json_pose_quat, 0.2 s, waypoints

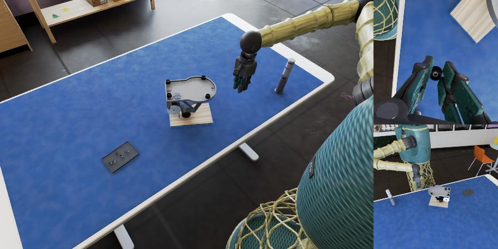R 480 -456 200, -1 0 -100, 82 -58 -1, 20. Base. Camera 395 410 981, 23 -57 -79, -92 -38 0
{"arm": {"position": [0.480, -0.456, 0.200], "rotation": [0.004, -0.888, -0.461, 0.002], "gripper": 0.020}, "base": [0.000, 0.000, 0.000]}

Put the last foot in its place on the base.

{"arm": {"position": [0.525, -0.436, 0.225], "rotation": [0.003, -0.888, -0.460, 0.001], "gripper": 0.011}}
